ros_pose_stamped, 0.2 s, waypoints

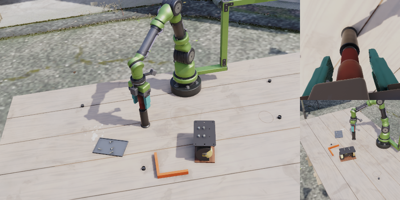R 243 -252 144, 0 0 -100, -72 -69 0, 62. Camera 1516 -245 1210, -77 2 -64, 11 99 -11
pose: {position: {x: 0.2426, y: -0.2519, z: 0.1439}, orientation: {x: 0.919, y: -0.394, z: 0.000, w: 0.001}}
gripper: {position: 0.0620}

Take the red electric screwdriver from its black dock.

pose: {position: {x: 0.2425, y: -0.2522, z: 0.1438}, orientation: {x: 0.919, y: -0.394, z: 0.000, w: 0.001}}
gripper: {position: 0.0220}
